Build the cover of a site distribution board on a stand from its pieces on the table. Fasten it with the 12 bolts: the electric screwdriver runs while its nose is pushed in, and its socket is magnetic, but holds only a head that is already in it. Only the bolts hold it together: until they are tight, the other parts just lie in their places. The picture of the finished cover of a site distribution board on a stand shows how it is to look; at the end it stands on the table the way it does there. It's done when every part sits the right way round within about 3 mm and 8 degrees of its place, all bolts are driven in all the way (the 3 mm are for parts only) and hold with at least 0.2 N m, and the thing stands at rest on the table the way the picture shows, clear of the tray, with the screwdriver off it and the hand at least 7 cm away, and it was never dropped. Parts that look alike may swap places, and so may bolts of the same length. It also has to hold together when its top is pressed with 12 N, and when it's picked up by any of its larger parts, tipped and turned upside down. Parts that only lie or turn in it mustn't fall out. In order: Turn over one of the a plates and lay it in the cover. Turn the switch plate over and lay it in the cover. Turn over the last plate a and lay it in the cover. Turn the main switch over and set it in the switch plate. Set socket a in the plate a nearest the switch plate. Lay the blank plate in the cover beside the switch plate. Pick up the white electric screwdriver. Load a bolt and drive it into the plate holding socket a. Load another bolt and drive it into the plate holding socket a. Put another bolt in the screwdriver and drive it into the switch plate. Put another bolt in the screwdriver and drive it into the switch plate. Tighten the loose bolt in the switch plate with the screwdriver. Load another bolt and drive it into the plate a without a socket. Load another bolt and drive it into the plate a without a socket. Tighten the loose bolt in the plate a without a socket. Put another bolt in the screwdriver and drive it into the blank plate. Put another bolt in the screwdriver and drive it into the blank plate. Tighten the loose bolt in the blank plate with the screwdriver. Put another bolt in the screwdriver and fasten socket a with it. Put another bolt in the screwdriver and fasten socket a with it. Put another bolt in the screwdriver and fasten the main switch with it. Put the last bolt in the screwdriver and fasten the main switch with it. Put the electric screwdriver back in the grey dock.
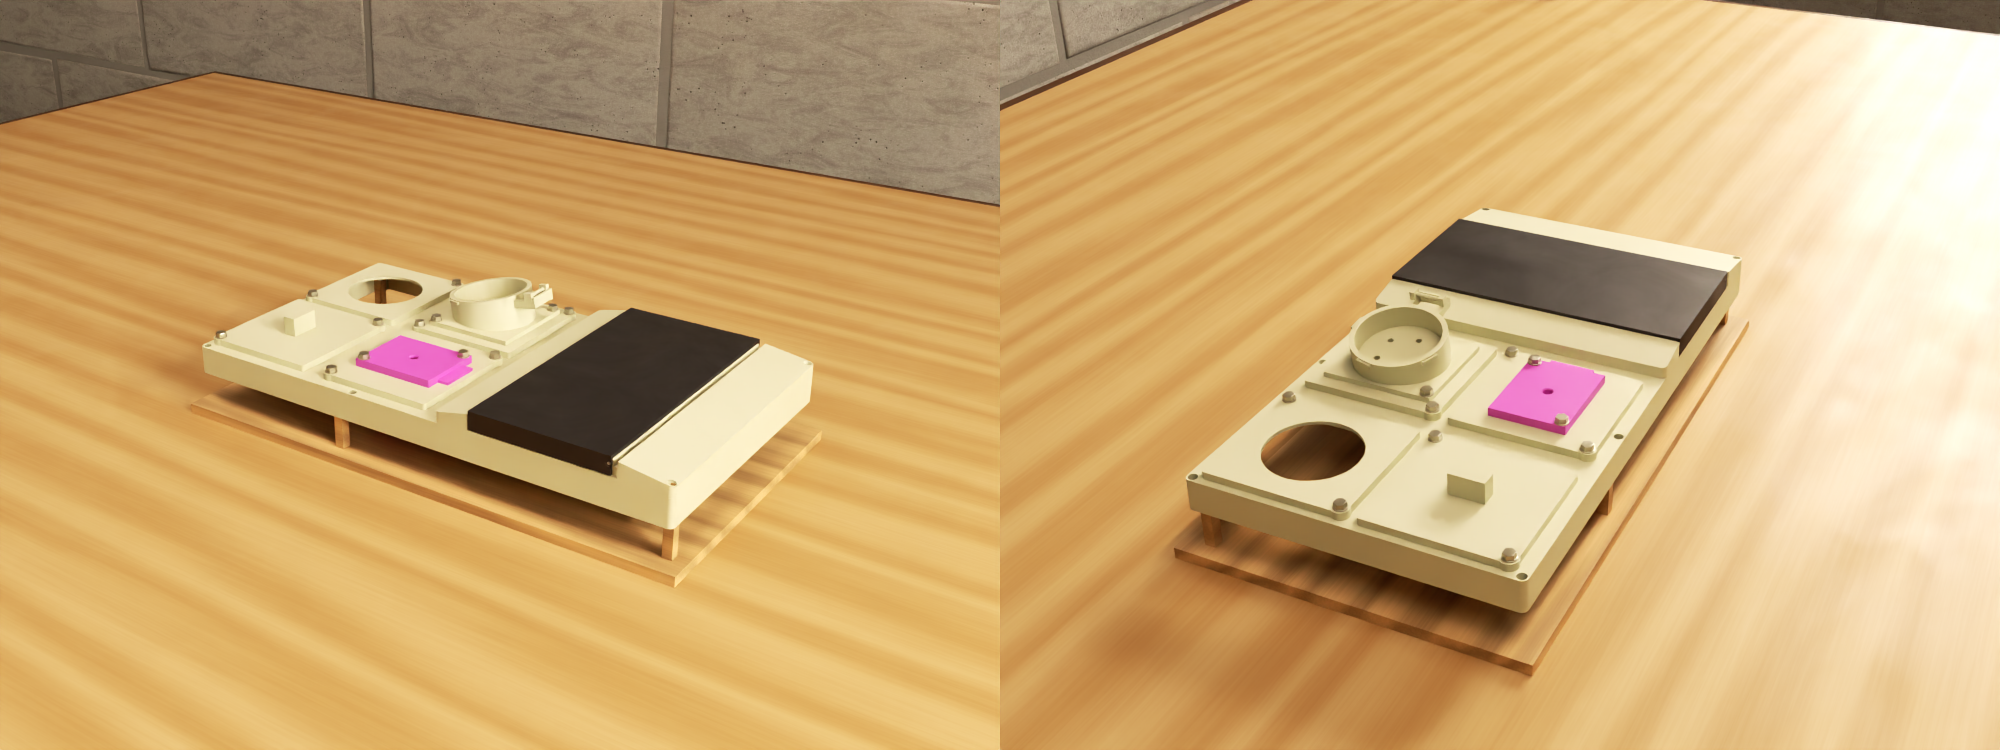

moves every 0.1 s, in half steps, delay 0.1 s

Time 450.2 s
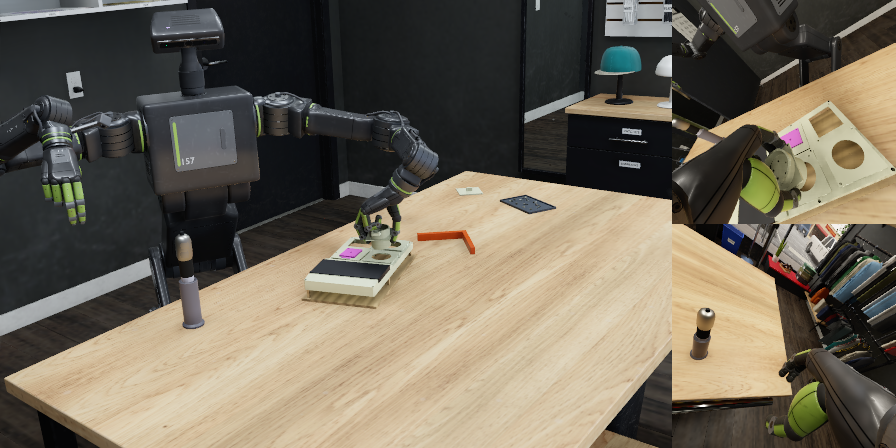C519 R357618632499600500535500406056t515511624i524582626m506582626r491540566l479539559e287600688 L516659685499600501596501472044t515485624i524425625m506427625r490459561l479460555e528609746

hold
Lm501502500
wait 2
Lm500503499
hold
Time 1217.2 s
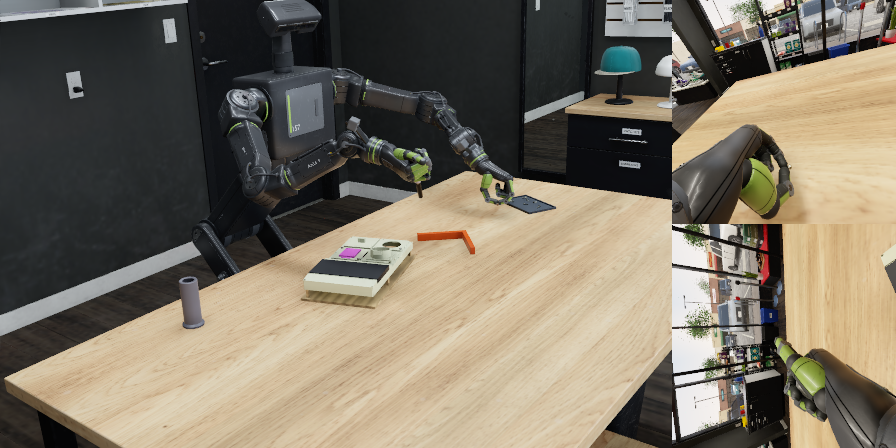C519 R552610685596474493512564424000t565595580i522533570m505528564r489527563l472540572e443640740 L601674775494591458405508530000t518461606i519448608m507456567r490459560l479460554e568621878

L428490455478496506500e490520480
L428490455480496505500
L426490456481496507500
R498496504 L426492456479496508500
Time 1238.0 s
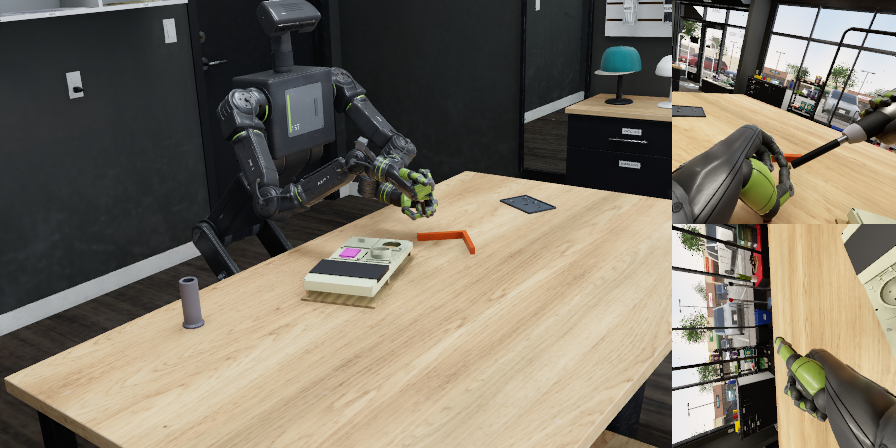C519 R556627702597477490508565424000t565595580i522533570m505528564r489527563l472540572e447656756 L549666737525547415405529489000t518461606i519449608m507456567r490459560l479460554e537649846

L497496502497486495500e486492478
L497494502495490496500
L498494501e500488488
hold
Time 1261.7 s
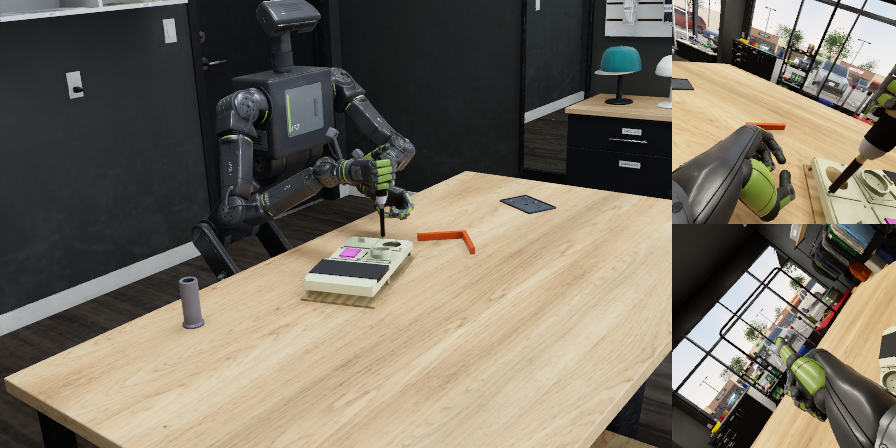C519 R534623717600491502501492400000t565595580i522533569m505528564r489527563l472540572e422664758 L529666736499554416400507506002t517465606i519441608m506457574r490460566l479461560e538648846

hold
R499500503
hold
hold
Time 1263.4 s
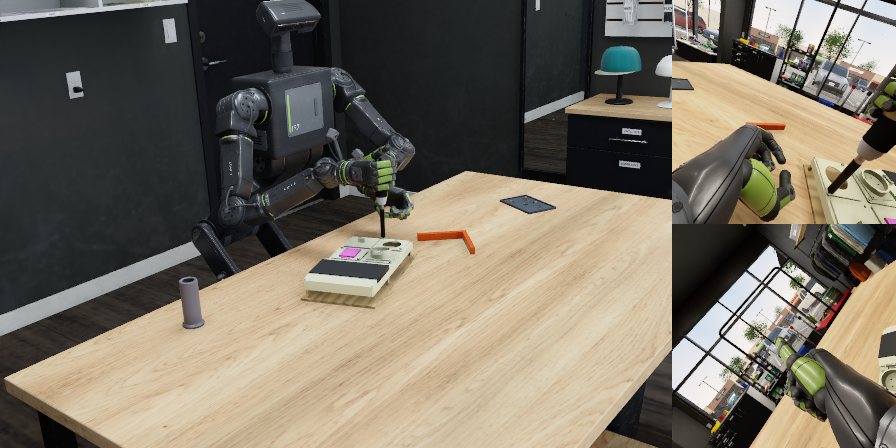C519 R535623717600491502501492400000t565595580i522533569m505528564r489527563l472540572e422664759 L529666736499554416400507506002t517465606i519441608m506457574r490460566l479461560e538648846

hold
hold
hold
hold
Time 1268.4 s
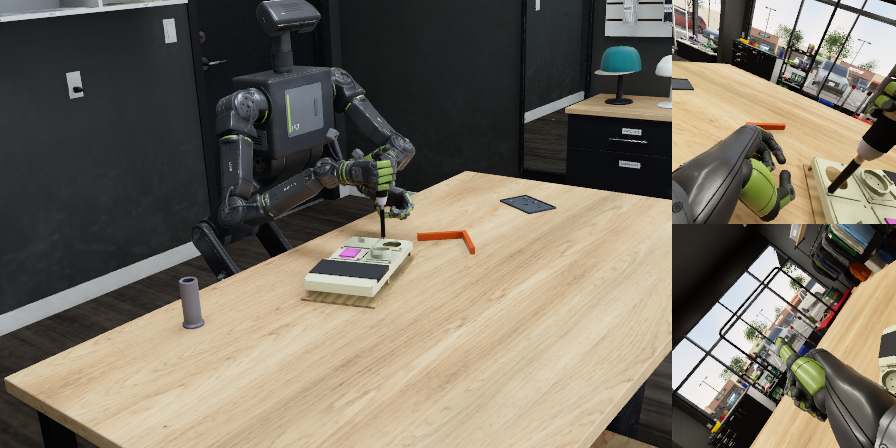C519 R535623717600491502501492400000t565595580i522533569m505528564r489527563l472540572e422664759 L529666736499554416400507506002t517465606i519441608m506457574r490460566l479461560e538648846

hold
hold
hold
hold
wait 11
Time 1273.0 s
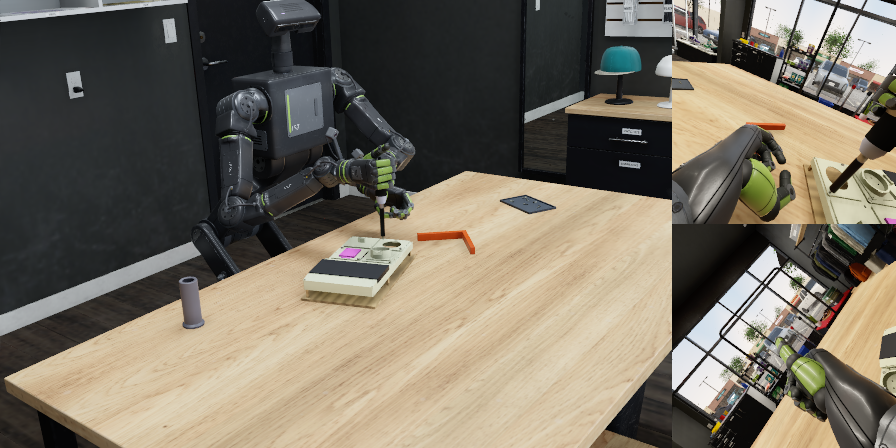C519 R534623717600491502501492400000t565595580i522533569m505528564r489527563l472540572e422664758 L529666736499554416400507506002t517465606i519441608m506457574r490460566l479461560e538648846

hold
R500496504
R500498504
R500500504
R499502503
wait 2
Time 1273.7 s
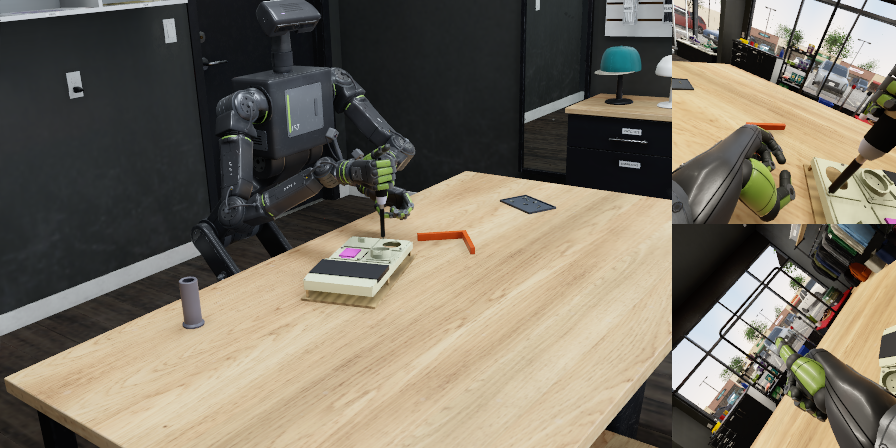C519 R534623717600491502501492400000t565595580i522533569m505528564r489527563l472540572e422664759 L529666736499554416400507506002t517465606i519441608m506457574r490460566l479461560e538648846

R502496503
hold
hold
hold
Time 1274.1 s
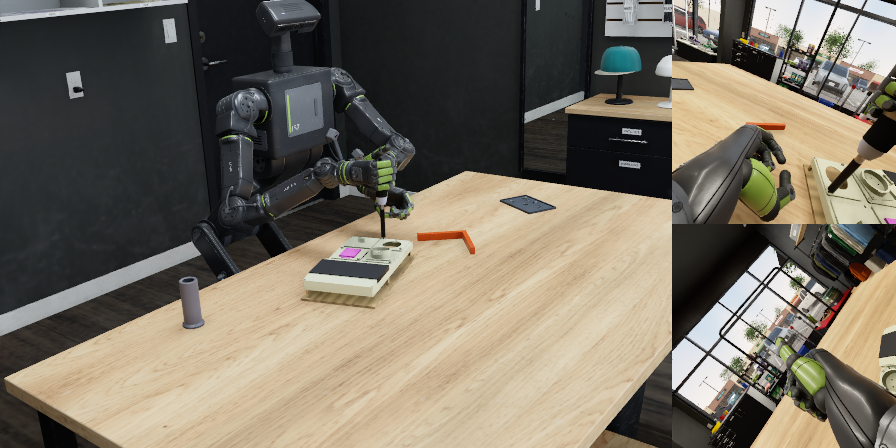C519 R535623717600491502501492400000t565595580i522533569m505528564r489527563l472540572e422664759 L529666736499554416400507506002t517465606i519441608m506457574r490460566l479461560e538648846

hold
hold
hold
hold
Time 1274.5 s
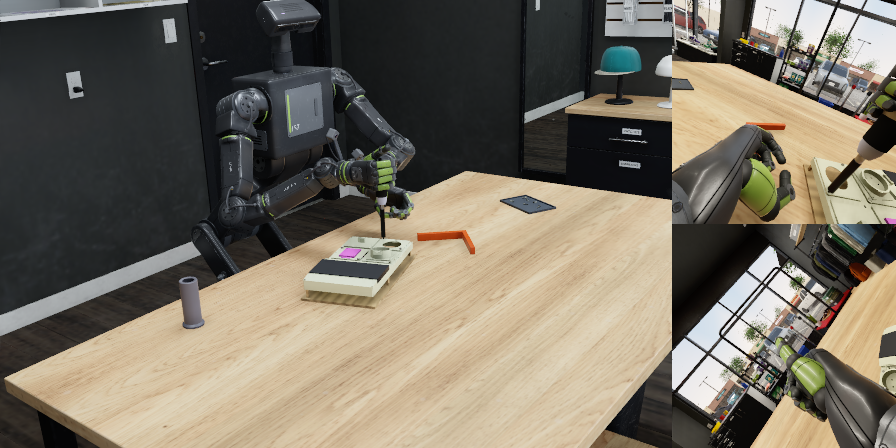C519 R535623717600491502501492400000t565595580i522533569m505528564r489527563l472540572e422664759 L529666736499554416400507506002t517465606i519441608m506457574r490460566l479461560e538648846

hold
hold
hold
hold
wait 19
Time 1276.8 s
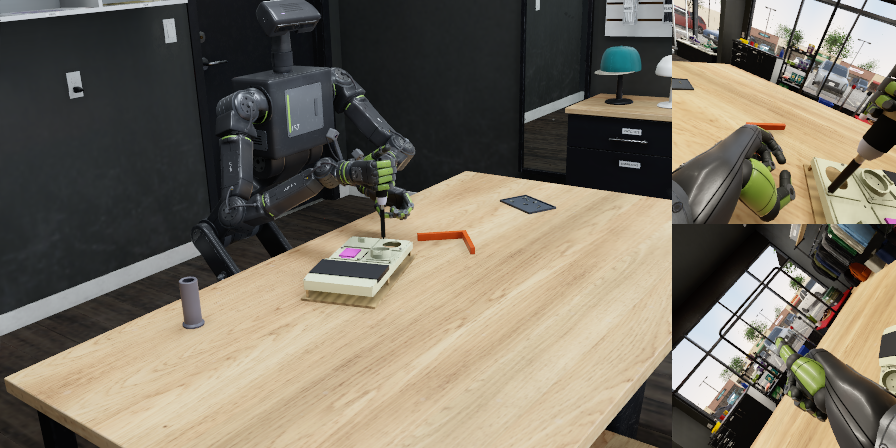C519 R535623717600491502501492400000t565595580i522532569m505528564r489527563l472540572e422664759 L529666736499554416400507506002t517465606i519441608m506457574r490460566l479461560e538648846

hold
hold
hold
hold
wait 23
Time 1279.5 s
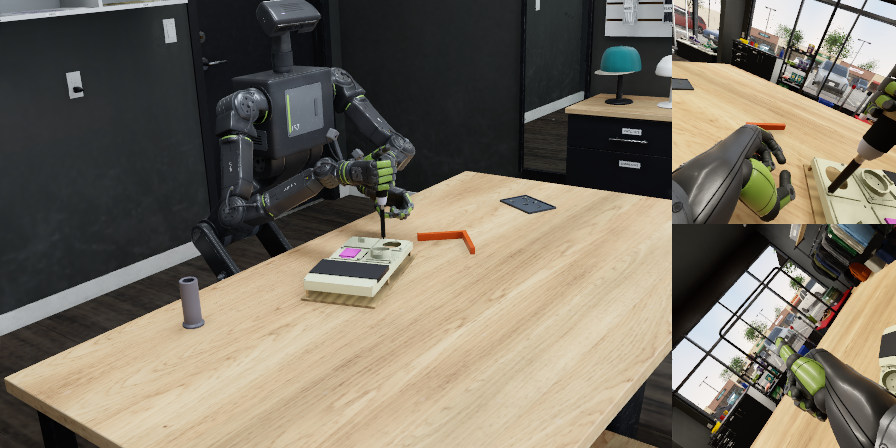C519 R535623717600491502501492400000t565595580i522532569m505528564r489527563l472540572e422664759 L529666736499554416400507506002t517465606i519441608m506457574r490460566l479461560e538648846

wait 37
R499494503
R498492504
R498492504
R499492503
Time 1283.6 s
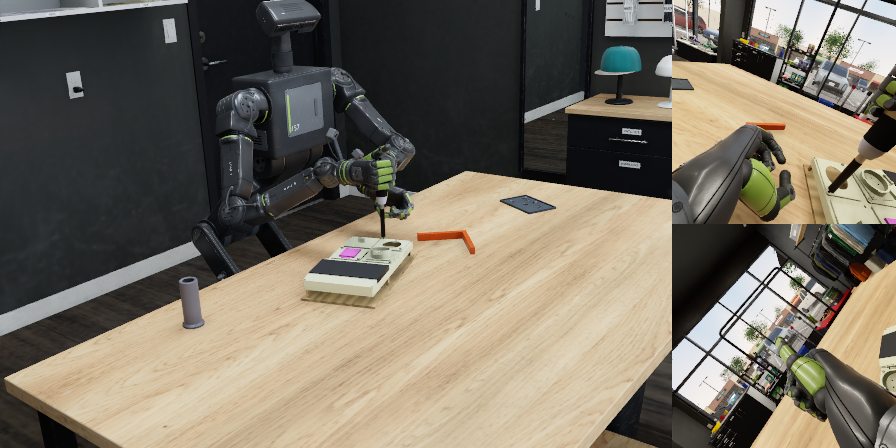C519 R535623717600491502501492400000t565595580i522532569m505528564r489527563l472540572e422664758 L529666736499554416400507506002t517465606i519441608m506457574r490460566l479461560e538648846

R499494503
hold
R498498504
hold
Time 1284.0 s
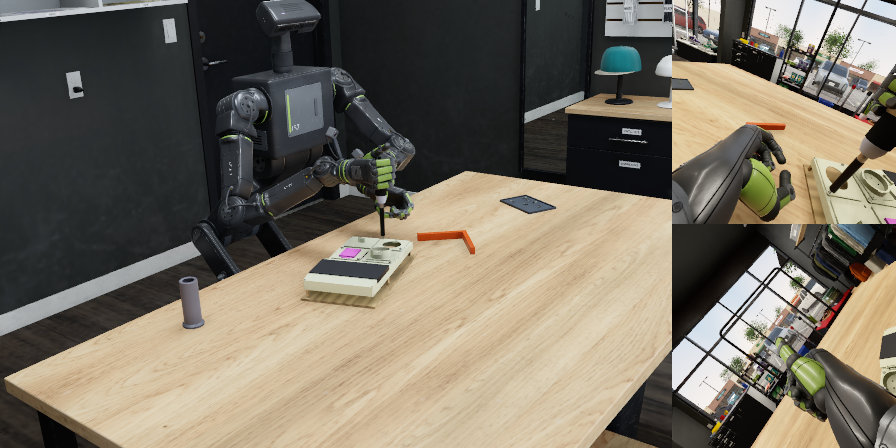C519 R534622717600491502501492400000t565595580i522532569m505528564r489527563l472540572e422664758 L529666736499554416400507506002t517465606i519441608m506457574r490460566l479461560e538648846

hold
Ri500502494
hold
hold
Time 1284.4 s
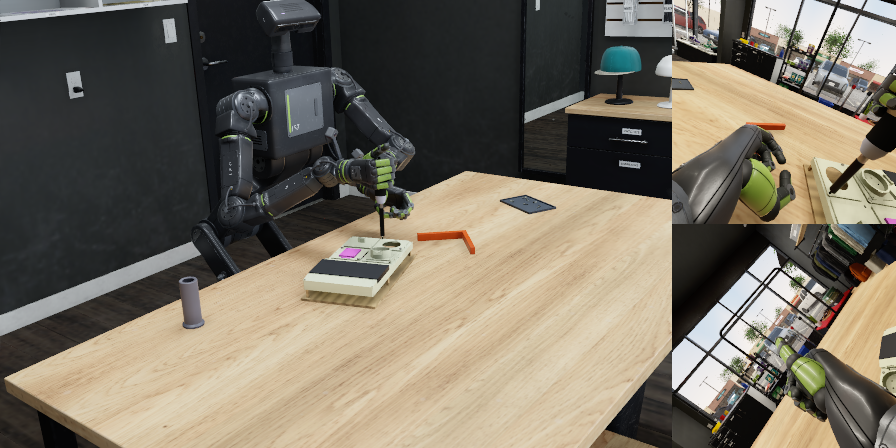C519 R534622717600491502501492400000t565595580i522532568m505528564r489527563l472540572e422664758 L529666736499554416400507506002t517465606i519441608m506457574r490460566l479461560e538648846

R502498503
hold
R500500504
R499502503
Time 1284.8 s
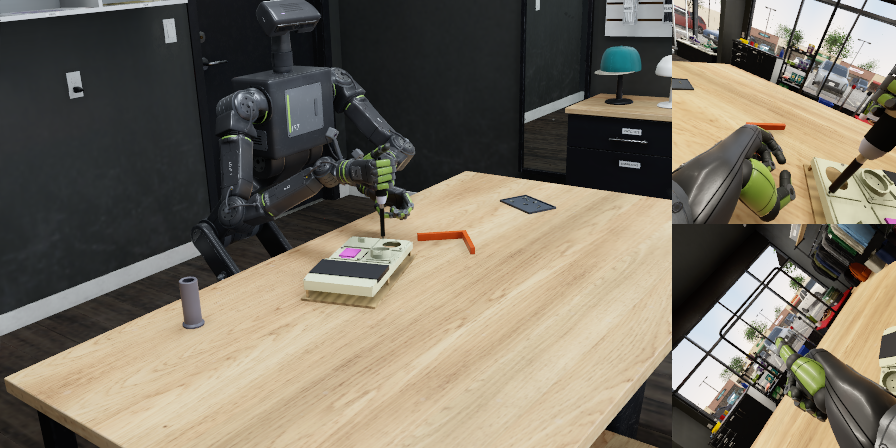C519 R534623717600491502501492400000t565595580i522532568m505528564r489527563l472540572e422664759 L529666736499554416400507506002t517465606i519441608m506457574r490460566l479461560e538648846

hold
hold
hold
hold
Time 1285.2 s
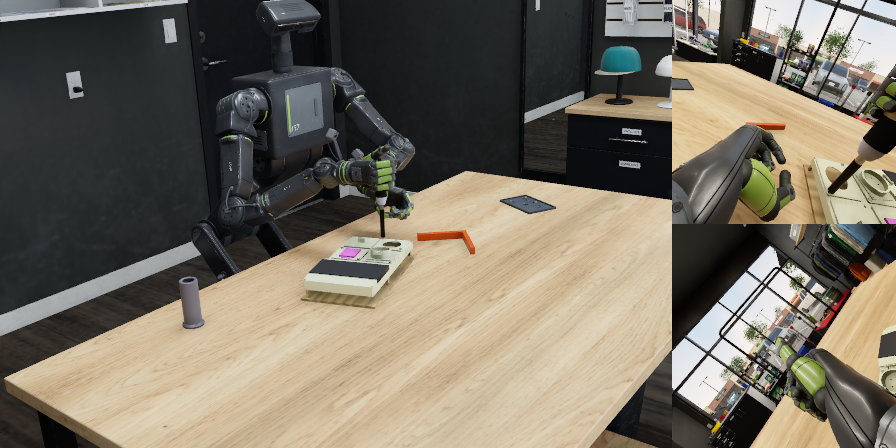C519 R534623717600491502501492400000t565595580i522532568m505528564r489527563l472540572e422664759 L529666736499554416400507506002t517465606i519441608m506457574r490460566l479461560e538648846

hold
hold
hold
hold
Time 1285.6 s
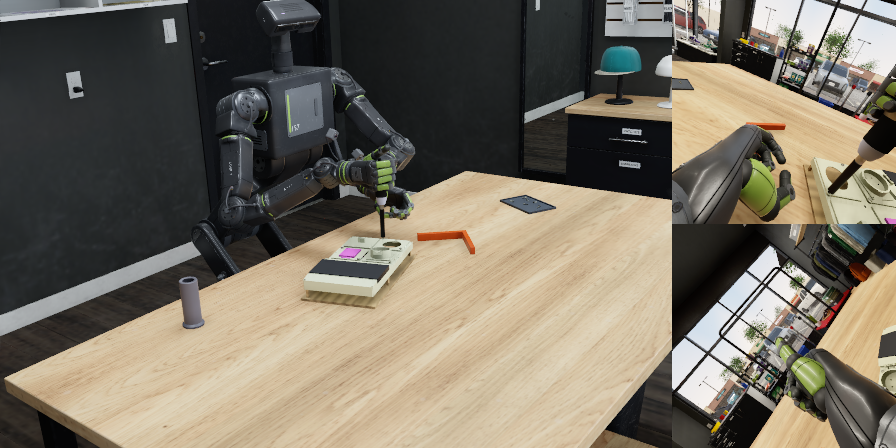C519 R534623717600491502501492400000t565595580i522532568m505528564r489527563l472540572e422664759 L529666736499554416400507506002t517465606i519441608m506457574r490460566l479461560e538648846

hold
hold
hold
hold
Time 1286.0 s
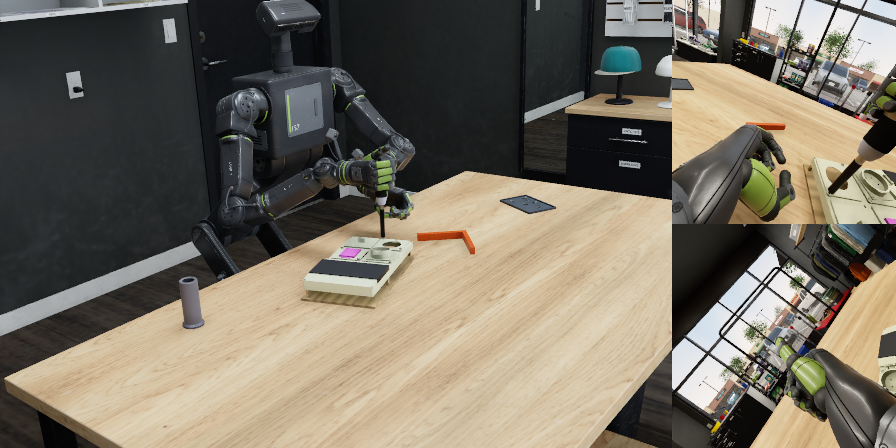C519 R534623717600491502501492400000t565595580i522532568m505528564r489527563l472540572e422664759 L529666736499554416400507506002t517465606i519441608m506457574r490460566l479461560e538648846

hold
hold
hold
hold
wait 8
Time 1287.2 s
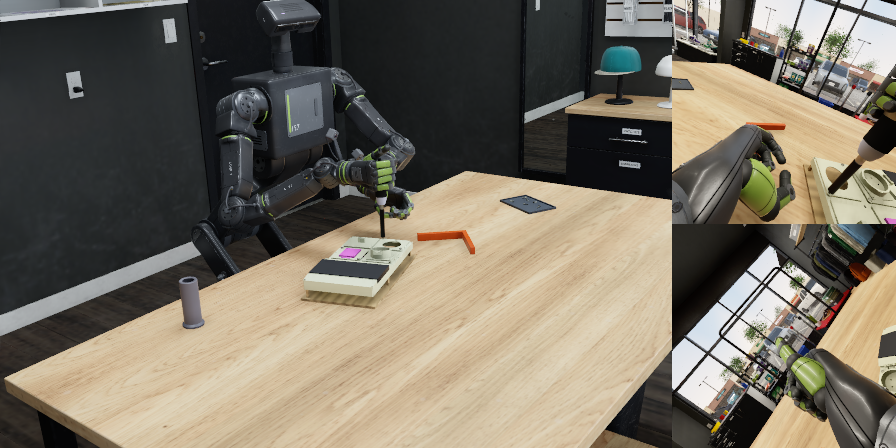C519 R534623717600491502501492400000t565595580i522532568m505528564r489527563l472540572e422664759 L529666736499554416400507506002t517465606i519441608m506457574r490460566l479461560e538648846

hold
hold
hold
hold
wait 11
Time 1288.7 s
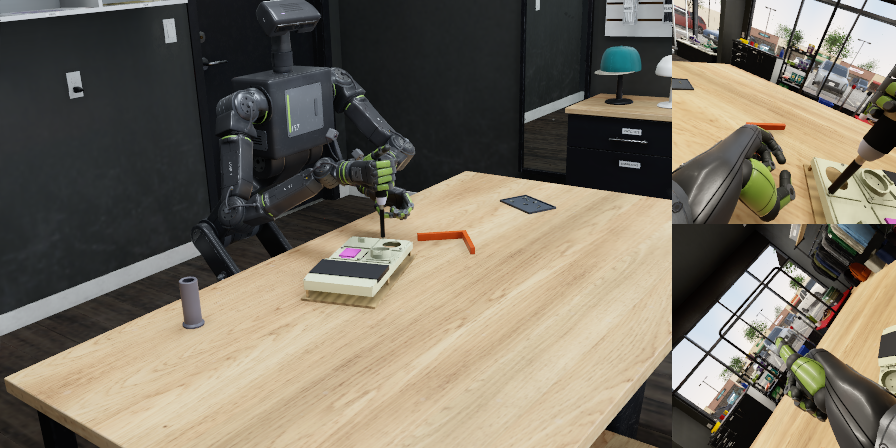C519 R534623717600491502501492400000t565595580i522532568m505528564r489527563l472540572e422664759 L529666736499554416400507506002t517465606i519441608m506457574r490460566l479461560e538648846

hold
hold
hold
hold
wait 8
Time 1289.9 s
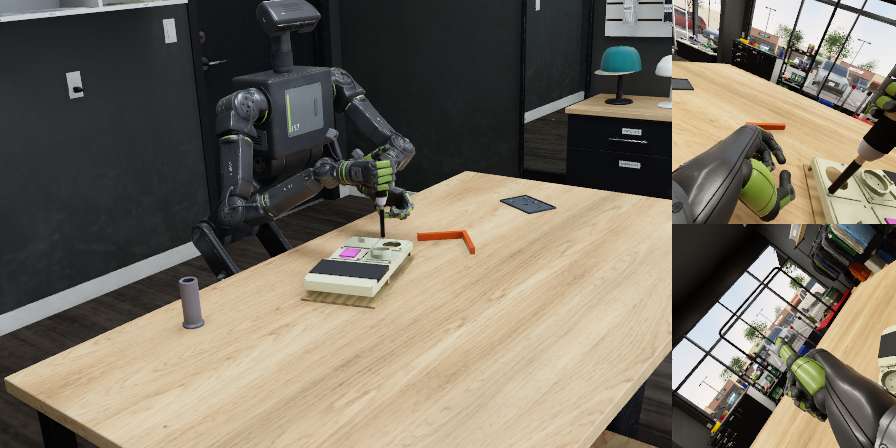C519 R534623717600491502501492400000t565595580i522532568m505528564r489527563l472540572e422664759 L529666736499554416400507506002t517465606i519441608m506457574r490460566l479461560e538648846

hold
hold
hold
hold
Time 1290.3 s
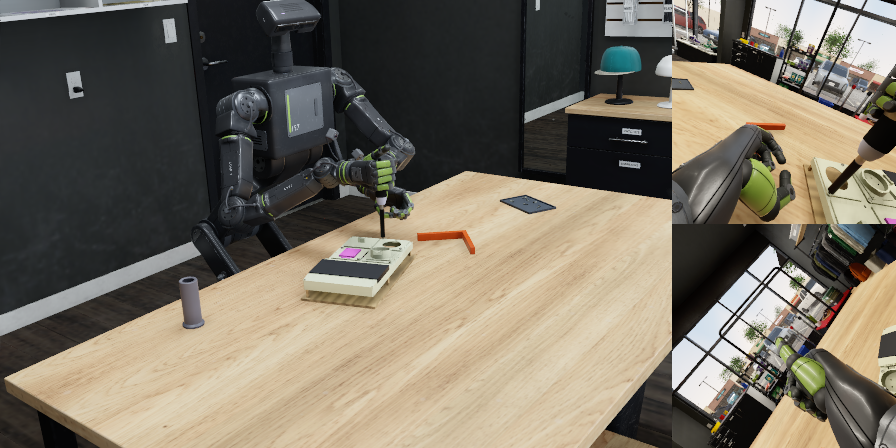C519 R534624717600491502501492400000t565595580i522532568m505528564r489527563l472540572e422664759 L529666736499554416400507506002t517465606i519441608m506457574r490460566l479461560e538648846

hold
hold
hold
hold
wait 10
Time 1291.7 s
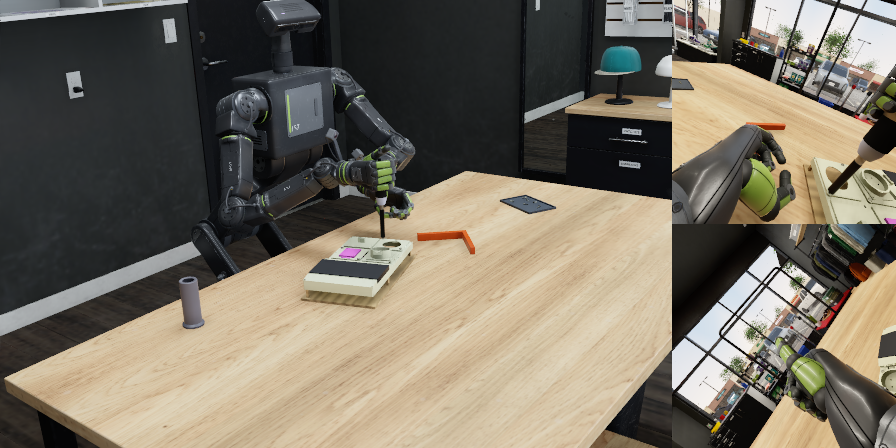C519 R534623717600491502501492400000t565595580i522532568m505528564r489527563l472540572e422664759 L529666736499554416400507506002t517465606i519441608m506457574r490460566l479461560e538648846

hold
hold
hold
hold
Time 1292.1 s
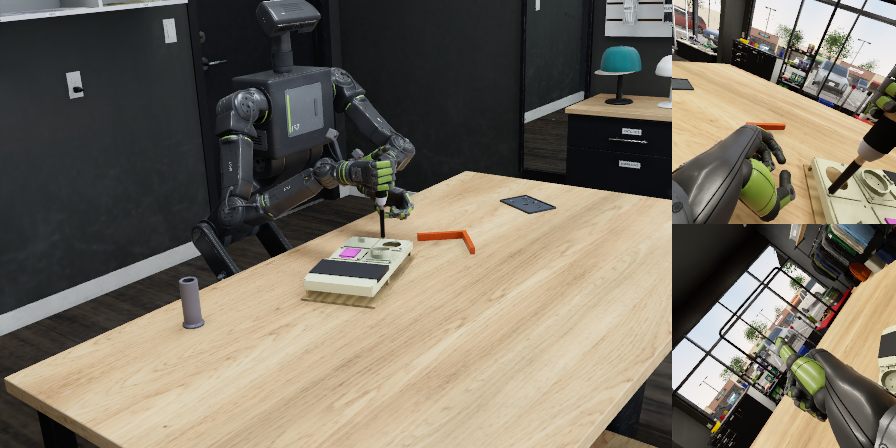C519 R534623717600491502501492400000t565595580i522532568m505528564r489527563l472540572e422664759 L529666736499554416400507506002t517465606i519441608m506457574r490460566l479461560e538648846

hold
hold
hold
hold
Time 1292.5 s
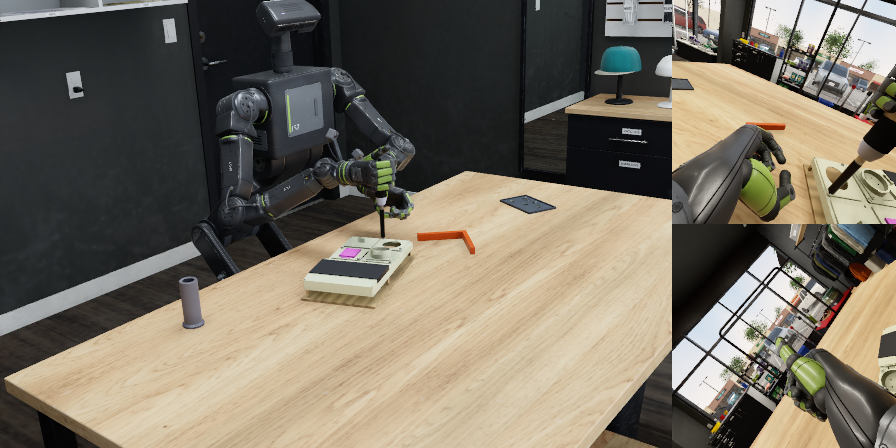C519 R534623717600491502501492400000t565595580i522532568m505528564r489527563l472540572e422664759 L529666736499554416400507506002t517465606i519441608m506457574r490460566l479461560e538648846

hold
hold
hold
hold
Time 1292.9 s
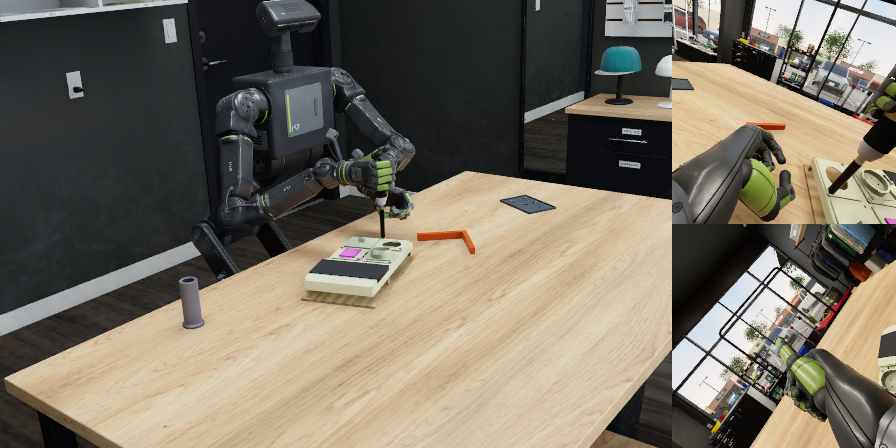C519 R534623717600491502501492400000t565595580i522532568m505528564r489527563l472540572e422664759 L529666736499554416400507506002t517465606i519441608m506457574r490460566l479461560e538648846

hold
hold
hold
hold
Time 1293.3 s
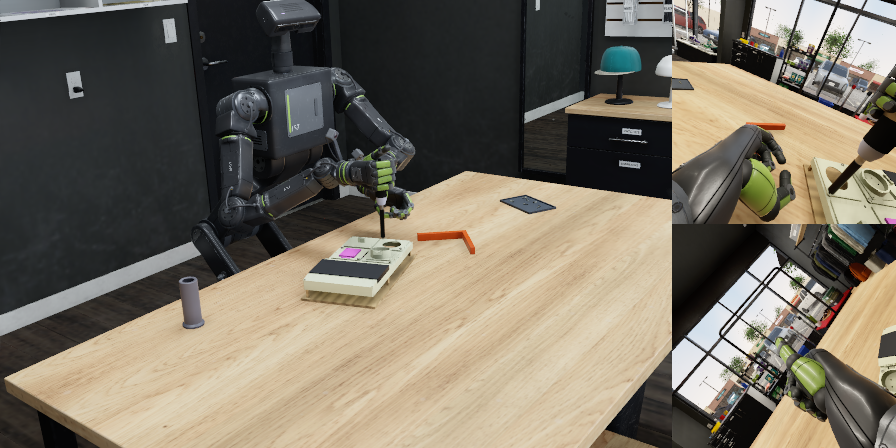C519 R534623717600491502501492400000t565595580i522532568m505528564r489527563l472540572e422664759 L529666736499554416400507506002t517465606i519441608m506457574r490460566l479461560e538648846

hold
hold
hold
hold
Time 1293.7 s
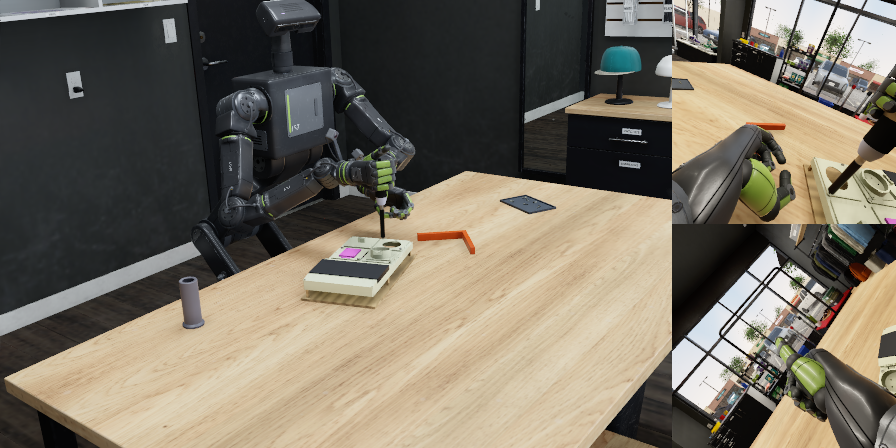C519 R534623717600491502501492400000t565595580i522532568m505528564r489527563l472540572e422664759 L529666736499554416400507506002t517465606i519441608m506457574r490460566l479461560e538648846

hold
hold
hold
hold
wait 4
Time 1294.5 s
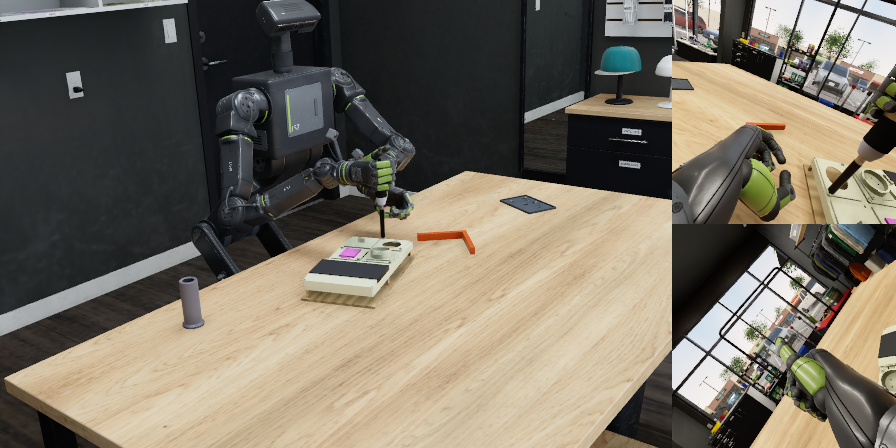C519 R534623717600491502501492400000t565595580i522532568m505528564r489527563l472540572e422664759 L529666736499554416400507506002t517465606i519441608m506457574r490460566l479461560e538648846

R499498503
R499500503
R499504503
R499506503
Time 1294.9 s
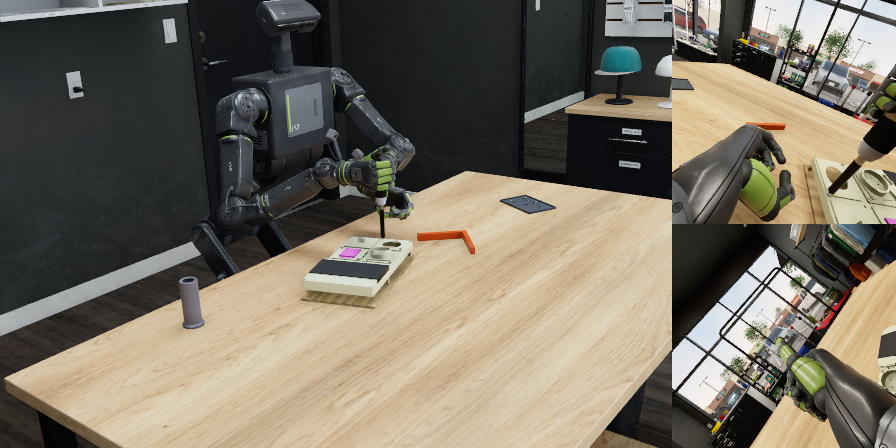C519 R534624717600491502501492400000t565595580i522532568m505528564r489527563l472540572e422664759 L529666736499554416400507506002t517465606i519441608m506457574r490460566l479461560e538648846

R499508503
hold
R500508500
hold
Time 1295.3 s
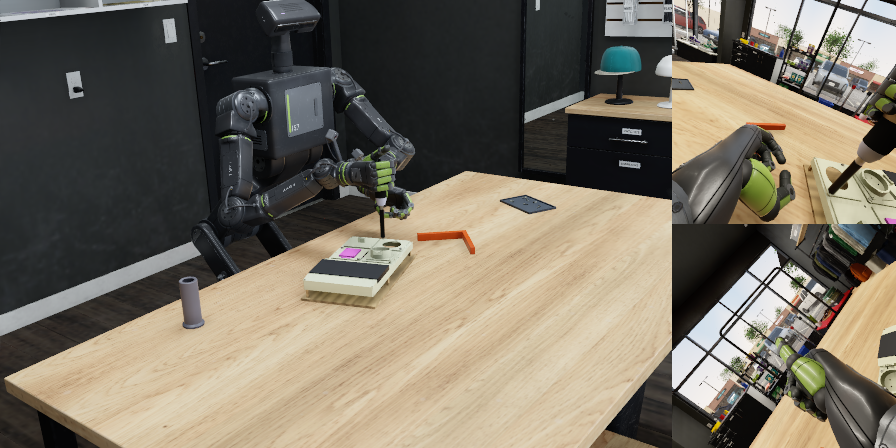C519 R534624717600491502501491400000t565595580i522532568m505528564r489527563l472540572e421665759 L529666736499554416400507506002t517465606i519441608m506457574r490460566l479461560e538648846

hold
R501508502
hold
hold
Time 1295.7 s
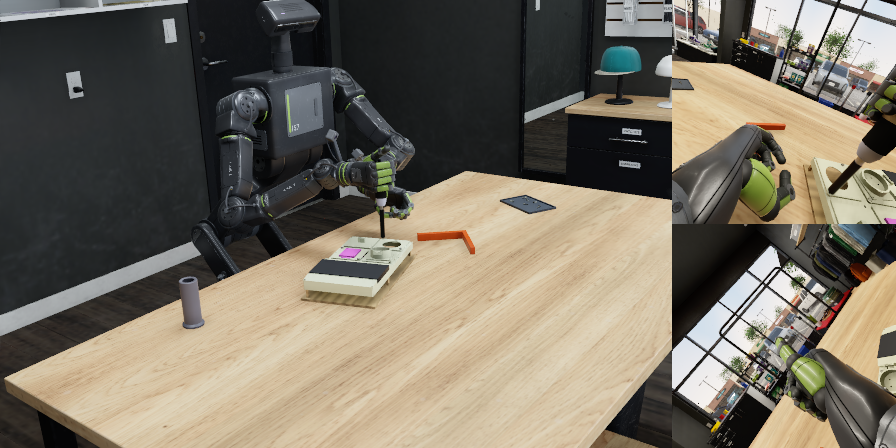C519 R534624717600491502501491400000t565595580i522532568m505528564r489527563l472540572e422665759 L529666736499554416400507506002t517465606i519441608m506457574r490460566l479461560e538648846

hold
R499508503
hold
R501510502
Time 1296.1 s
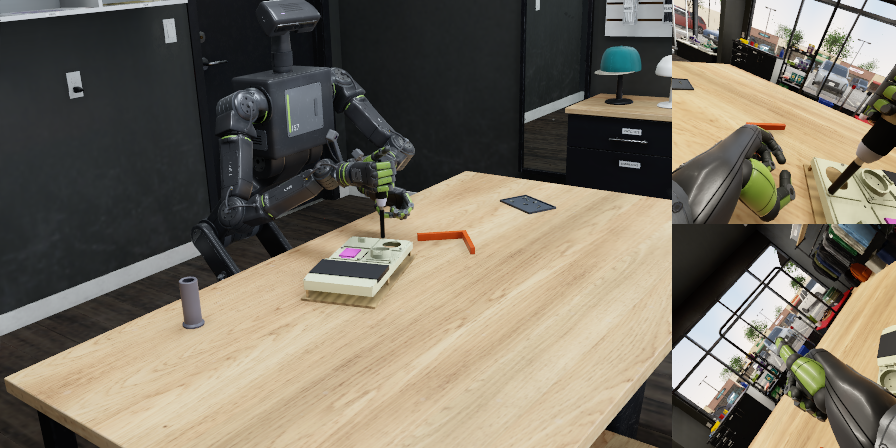C519 R534625717600491502501491400000t565595580i522532568m505528564r489527563l472540572e421665759 L529666736499554416400507506002t517465606i519441608m506457574r490460566l479461560e538648846

hold
hold
hold
hold
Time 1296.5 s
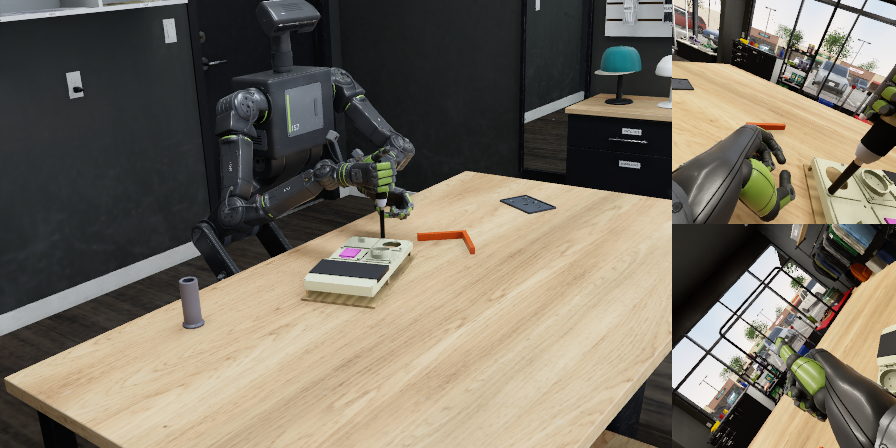C519 R535625717600492502501491400000t565595580i522532568m505528564r489527563l472540572e422665759 L529666736499554416400507506002t517465606i519441608m506457574r490460566l479461560e538648846

R498510501
hold
hold
hold
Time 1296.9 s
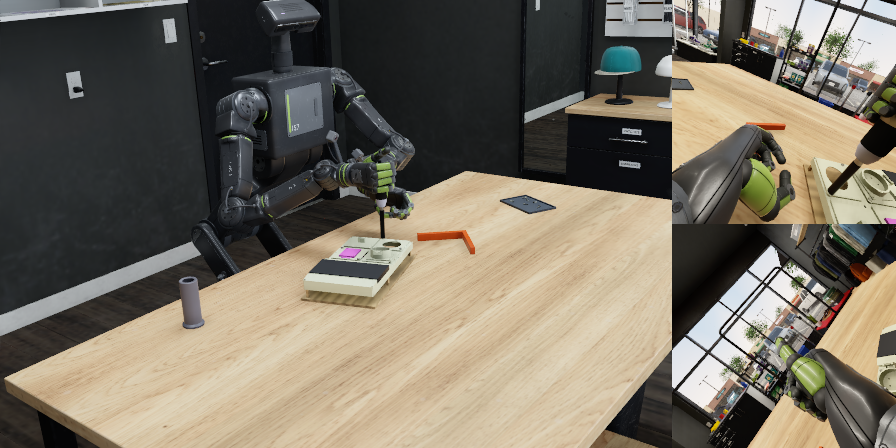C519 R534625717600491502501491400000t565595580i522532568m505528564r489527563l472540572e421665760 L529666736499554416400507506002t517465606i519441608m506457574r490460566l479461560e538648846

R501510502
hold
R499510503
R498510501
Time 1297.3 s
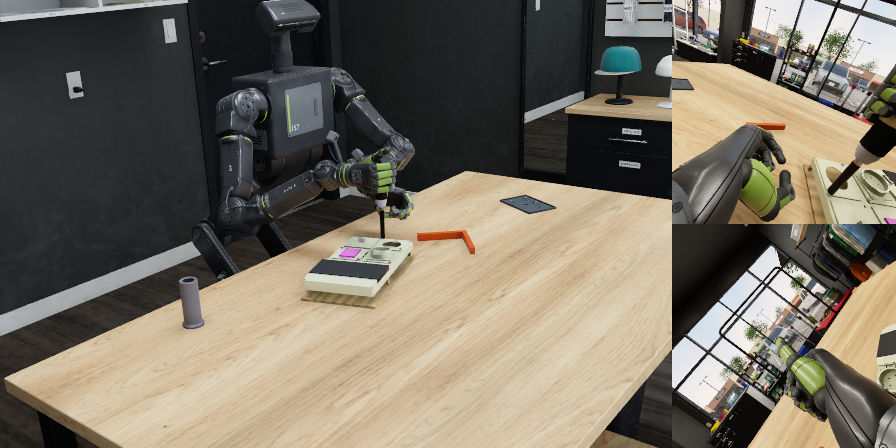C519 R535625717600492502501491400000t565595580i522532568m505528564r489527563l472540572e422665760 L529666736499554416400507506002t517465606i519441608m506457574r490460566l479461560e538648846

hold
hold
hold
hold
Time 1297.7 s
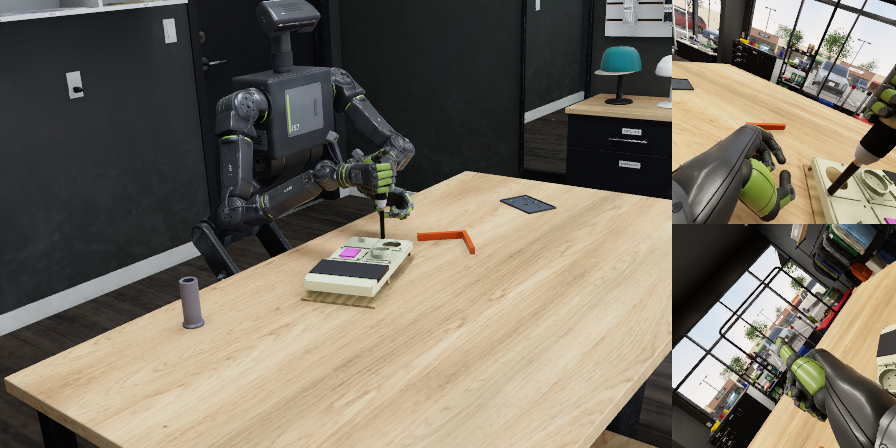C519 R534625717600491502501491400000t565595580i522532568m505528564r489527563l472540572e421665760 L529666736499554416400507506002t517465606i519441608m506457574r490460566l479461560e538648846

R500510500
hold
hold
hold
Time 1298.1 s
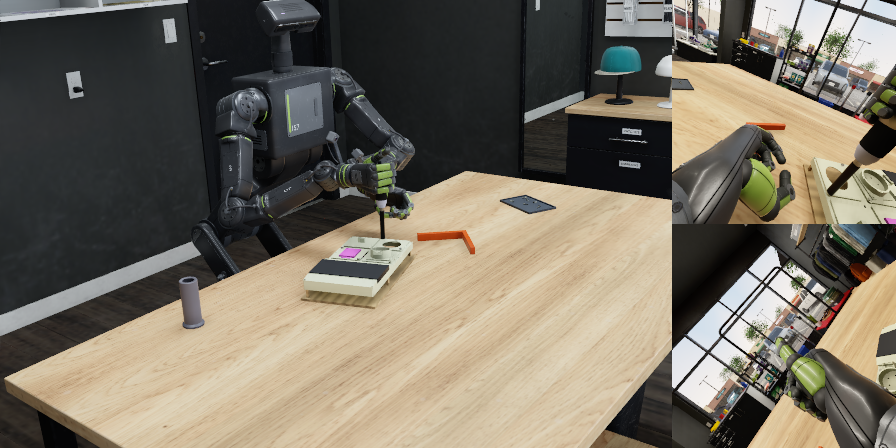C519 R534625717600491502501491400000t565595580i522532568m505528564r489527563l472540572e421665760 L529666736499554416400507506002t517465606i519441608m506457574r490460566l479461560e538648846

hold
hold
hold
hold
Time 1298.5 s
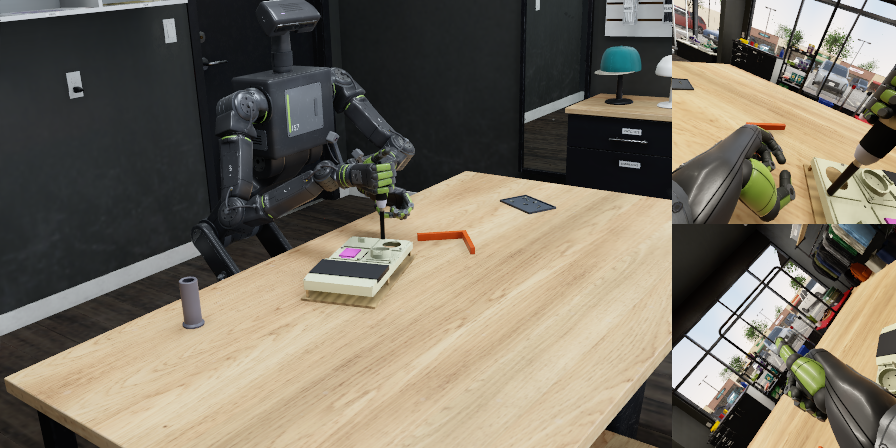C519 R534626717600491502501491400000t565595580i523532568m505528563r489527563l472540572e421665760 L529666736499554416400507506002t517465606i519441608m506457574r490460566l479461560e538648846

Ri499503494r499503495l500500498
hold
hold
hold
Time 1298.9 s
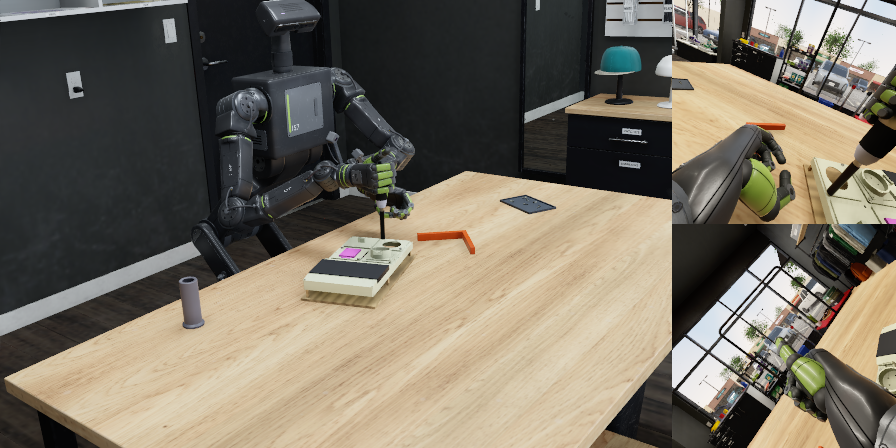C519 R534626717600491502501491400000t565595580i522532568m505528563r489527563l472540572e421665760 L529666736499554416400507506002t517465606i519441608m506457574r490460566l479461560e538648846

hold
hold
hold
hold
